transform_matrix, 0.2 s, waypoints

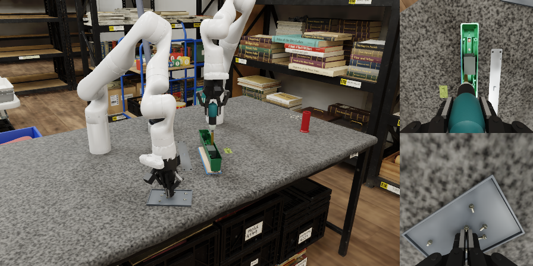R 571 -280 29, -3 11 -99, -95 -31 0, 2. L 434 12 226, 0 0 -100, -47 -88 0, 37. Camera 1412 -773 628, -75 55 -37, 59 81 1
right matrix: 0.307 -0.951 -0.034 0.571 -0.945 -0.309 0.109 -0.280 -0.114 -0.001 -0.993 0.029; gripper: 0.002
left matrix: 0.882 -0.471 0.000 0.434 -0.471 -0.882 0.003 0.012 -0.001 -0.002 -1.000 0.226; gripper: 0.037

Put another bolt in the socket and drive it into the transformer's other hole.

right matrix: 0.308 -0.951 -0.036 0.571 -0.944 -0.310 0.109 -0.279 -0.115 0.000 -0.993 0.026; gripper: 0.000
left matrix: 0.882 -0.471 0.000 0.434 -0.471 -0.882 0.003 0.012 -0.001 -0.002 -1.000 0.224; gripper: 0.027
